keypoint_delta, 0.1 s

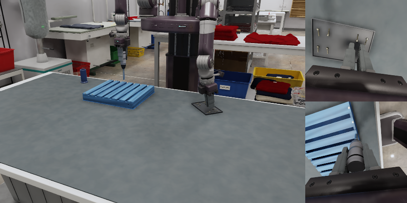R -177 345 1514, -1 100 1, 47 -1 88, 33. L 282 498 1166, 21 97 8, 35 1 -94, 12. Base. Camera 532, 0 38 92, 100 0 0

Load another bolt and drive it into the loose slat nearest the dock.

R500500500516500529485501471 L500502500 B500500500
